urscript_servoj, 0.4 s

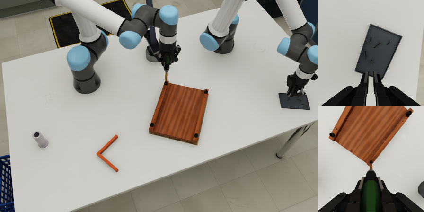R joints 46 -7 115 107 90 46, 252 -24 223, -2 0 -100, 1 -100 0, 28. L joints -30 13 119 132 90 -125, 551 548 73, 0 0 -100, 100 -8 0, 10. Camera 1102 -385 1228, -52 19 -83, 35 94 0
servoj([0.8069, -0.1224, 2.0057, 1.8743, 1.5635, 0.7998]) # right
rq_move(171) # right
servoj([-0.5229, 0.2324, 2.0763, 2.3114, 1.5717, -2.1782]) # left
rq_move(225) # left

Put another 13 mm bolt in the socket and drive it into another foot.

servoj([0.8038, -0.1184, 2.0165, 1.8896, 1.5634, 0.7967]) # right
rq_move(255) # right
